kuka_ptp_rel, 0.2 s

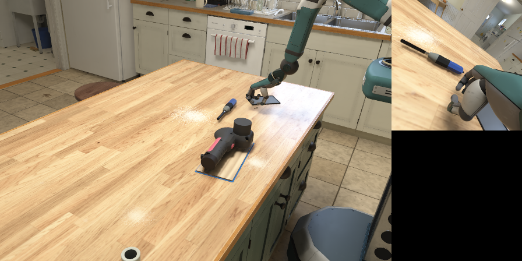R joints 0 56 116 -29 12, 571 23 32, 2 12 -99, 99 -16 0, 5, tips 18 32 107, 18 61 108, 6 43 73. Torso joints 698. Base. Camera 78 1395 653, 45 -76 -47, -85 -52 4

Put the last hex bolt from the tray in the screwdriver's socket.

PTP_REL {A1 0.05, A2 -0.03, A3 -0.08, A4 0.12, A5 -0.04}
GRIP(6.4)
SET_thumb({thumb_x 0.0, thumb_y 0.3, thumb_z -1.3})
